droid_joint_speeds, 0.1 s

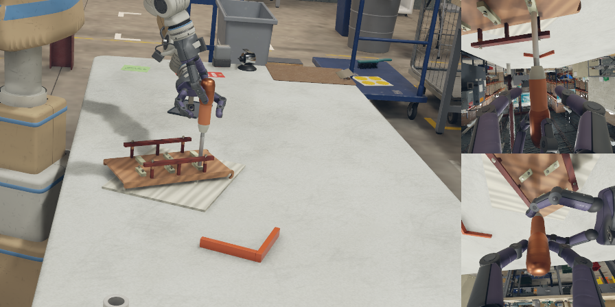R joints 102 11 -108 74 -63 -5 57, 558 -126 219, 41 9 -91, -14 99 3, 29, tips 0 -23 145, 0 22 145. L joints 67 2 -107 57 9 -2 -11, 555 -121 171, 51 -80 -31, 84 54 0, 55, tips 0 36 145, 0 -35 146. Torso joints 532. Base. Camera 1030 -1779 739, -22 91 -36, 96 27 9

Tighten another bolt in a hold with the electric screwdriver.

[0.00, 0.00, 0.00, 0.00, 0.00, 0.00, 0.00, 0.89, 0.000, 0.000, 0.000, 0.000, 0.000, 0.000, 0.01, 0.11, -0.01, 0.18, 0.02, -0.07, -0.02, 0.53, 0.000, 0.013, 0.000, 0.000, -0.010, 0.000, 0.000, 0.000, 0.000, 0.00]
